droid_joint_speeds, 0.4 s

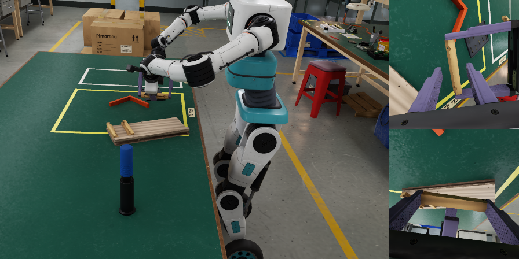R joints 74 40 -99 99 -72 37 131, 439 -2 99, 0 71 -71, -100 0 0, 119. L joints 70 44 -91 101 -74 43 41, 440 22 117, 0 -70 -71, 0 -71 70, 48. Torso joints 386. Base. Camera 314 1519 724, -4 -89 -46, -100 0 7

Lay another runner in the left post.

[0.00, 0.00, 0.00, 0.00, 0.00, 0.00, 0.00, 0.15, -0.06, -0.12, -0.04, -0.07, -0.08, -0.09, 0.04, 0.63, 0.000, 0.000, 0.000, 0.000]
